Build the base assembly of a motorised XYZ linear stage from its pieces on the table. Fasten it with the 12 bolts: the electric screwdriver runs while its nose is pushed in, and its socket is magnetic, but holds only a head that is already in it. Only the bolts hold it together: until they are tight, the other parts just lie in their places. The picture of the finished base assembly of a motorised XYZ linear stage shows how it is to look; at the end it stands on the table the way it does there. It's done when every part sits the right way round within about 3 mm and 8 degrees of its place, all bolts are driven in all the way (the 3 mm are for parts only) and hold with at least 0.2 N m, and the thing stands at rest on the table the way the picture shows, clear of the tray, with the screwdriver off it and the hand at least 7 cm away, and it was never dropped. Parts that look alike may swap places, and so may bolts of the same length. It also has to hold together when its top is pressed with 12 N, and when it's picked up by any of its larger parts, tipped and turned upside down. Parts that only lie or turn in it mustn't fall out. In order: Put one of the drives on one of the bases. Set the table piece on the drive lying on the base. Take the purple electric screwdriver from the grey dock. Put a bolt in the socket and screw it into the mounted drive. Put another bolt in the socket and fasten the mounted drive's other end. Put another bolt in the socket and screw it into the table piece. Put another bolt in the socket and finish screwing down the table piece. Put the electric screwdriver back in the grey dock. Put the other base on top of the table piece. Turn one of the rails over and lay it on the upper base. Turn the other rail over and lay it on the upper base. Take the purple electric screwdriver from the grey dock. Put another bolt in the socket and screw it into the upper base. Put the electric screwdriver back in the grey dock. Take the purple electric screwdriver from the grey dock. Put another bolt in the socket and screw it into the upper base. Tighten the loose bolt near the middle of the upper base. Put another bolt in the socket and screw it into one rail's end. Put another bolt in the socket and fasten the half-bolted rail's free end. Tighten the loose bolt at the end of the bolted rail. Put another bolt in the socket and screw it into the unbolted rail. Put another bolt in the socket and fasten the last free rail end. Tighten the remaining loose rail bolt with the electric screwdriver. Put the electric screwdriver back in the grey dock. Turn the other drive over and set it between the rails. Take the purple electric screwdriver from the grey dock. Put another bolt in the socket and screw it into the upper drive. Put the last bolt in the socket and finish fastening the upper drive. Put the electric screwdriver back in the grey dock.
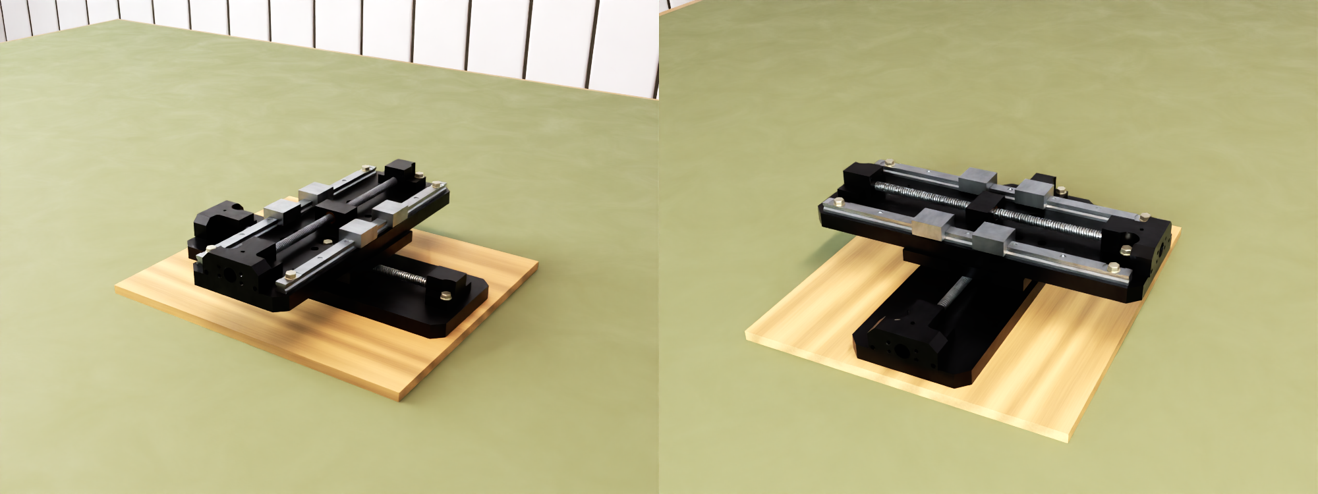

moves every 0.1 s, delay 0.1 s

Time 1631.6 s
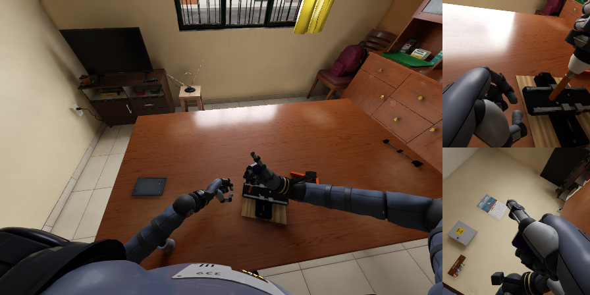C550 R515608309414473458459490591000t567596578i521533576m505529565r489527559l473535569e619581270 L510652313579561494493500400003t517466606i518440608m506457574r490460566l479461560e413627235 E509550

R500515499
R501510499
hold
hold
hold
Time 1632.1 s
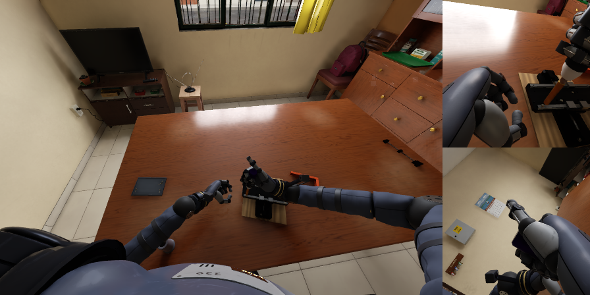C550 R514614309414473458459490590000t567596578i521533576m505529565r489527559l473535569e615584272 L509654314579561494493500400003t517466606i518440608m506457574r490460566l479461560e412627235 E509550

hold
hold
R499500500
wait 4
R500499500
hold
hold
hold
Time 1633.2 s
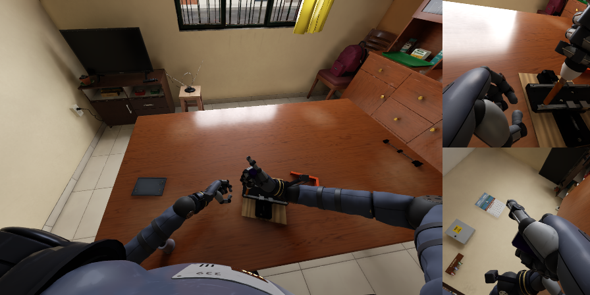C550 R514614309413473458459490590000t567596578i521533576m505529565r489527559l473535569e615584272 L509654314579562494493500400003t517466606i518440608m506457574r490460566l479461560e412627235 E509550

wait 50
R500502500
R499505501
R499505500
R499503500
R499503500
R499503500
